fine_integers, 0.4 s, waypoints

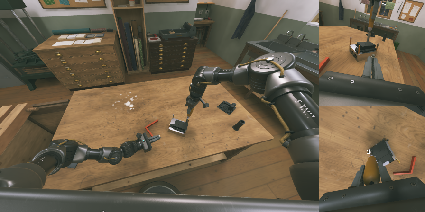R 607 -199 222, 1 0 -100, -75 66 0, 34. L 452 21 112, 47 -87 -16, -88 -48 0, 4. Base. Camera 129 2 800, 66 2 -75, 3 -100 0
60740,-19854,22199,-12830,28575,-3,3448,45154,2077,11205,17049,-10176,14598,390,0,0,0

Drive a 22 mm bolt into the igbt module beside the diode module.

53257,-8585,30341,-12835,28619,25,0,45117,2102,11205,17045,-10176,14605,0,-2,1,-1
